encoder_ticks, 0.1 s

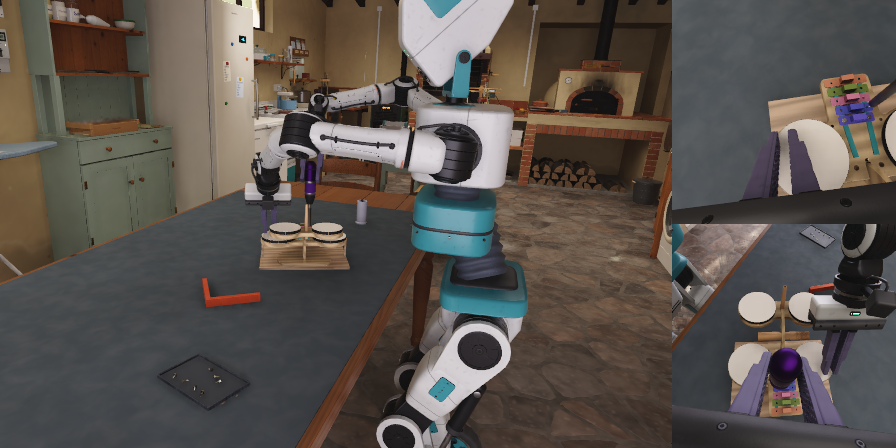R joints 118 45 -124 86 -32 68 100, 483 -147 1007, -12 59 -79, 98 21 0, 35. L joints 96 7 -118 67 117 -39 161, 586 -72 854, 19 -46 -87, -92 -39 0, 12. Torso joints 339. Base. Camera -5 1240 1311, 27 -92 -29, -96 -29 4
3396,2558,635,3032,1688,2823,3189,35,3137,2133,710,2808,3378,1601,3881,12,339,0,0,2048

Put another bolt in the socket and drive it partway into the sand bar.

3392,2561,634,3030,1687,2823,3184,25,3131,2130,709,2803,3378,1600,3878,12,339,0,0,2048
